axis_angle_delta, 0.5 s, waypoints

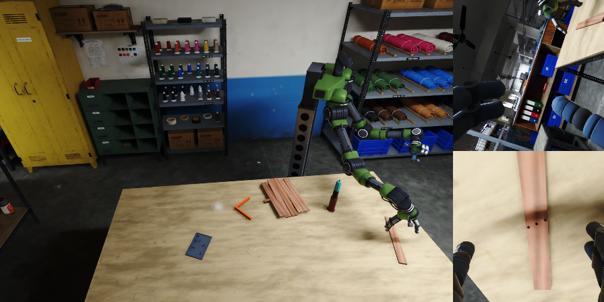R 547 -739 850, 9 2 -100, -98 -17 -9, 123, tips 0 -70 147, 12 70 148, -12 70 148. L 659 -162 966, 13 -99 10, -20 -12 -97, 45, tips 0 32 129, 12 -30 130, -12 -30 131. Base. Camera 102 -1952 2000, -35 74 -57, 91 42 -1

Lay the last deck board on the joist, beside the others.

right position: -1.0 2.2 -5.3; rotation: 0.08 -0.59 0.80 0.7; gripper: 7.2; thumb: 0.0 3.0 0.3; index: 0.0 -2.4 0.3; middle: 0.0 -2.4 0.3
left position: 0.0 0.0 0.0; rotation: 0.60 -0.80 0.00 0.1; index: 0.0 0.0 0.0; middle: 0.0 0.1 0.0
base: 0.0 0.0 0.0
